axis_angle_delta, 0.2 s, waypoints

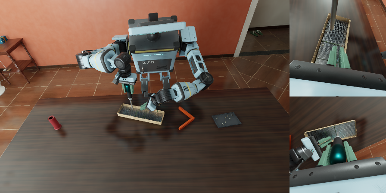R 505 -169 230, 1 0 -100, -31 -95 0, 34. L 494 -103 64, -21 -71 -67, -96 28 1, 8. Base. Camera 1240 -22 887, -72 -5 -69, 0 100 -8

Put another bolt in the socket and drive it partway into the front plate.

right position: 0.4 -2.6 -1.3; rotation: 0.02 -0.02 1.00 2.0; gripper: 2.0
left position: 0.5 -2.4 -1.2; rotation: 0.92 -0.38 0.13 2.4; gripper: 0.9
base: 0.0 0.0 0.0
